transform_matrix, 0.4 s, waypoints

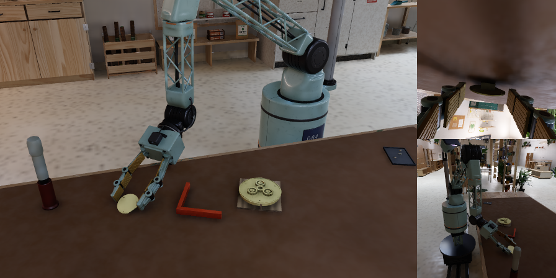R 224 -857 29, 48 -78 -41, 85 53 0, 80. Base. Camera 1111 -1125 736, -74 45 -49, 52 85 0
matrix: -0.213 0.849 0.484 0.224 0.345 0.529 -0.776 -0.857 -0.914 0.001 -0.405 0.029; gripper: 0.080
base: 0.000 0.000 0.000

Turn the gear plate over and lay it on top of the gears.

matrix: -0.220 0.843 0.490 0.224 0.342 0.538 -0.771 -0.857 -0.913 -0.002 -0.407 0.030; gripper: 0.063
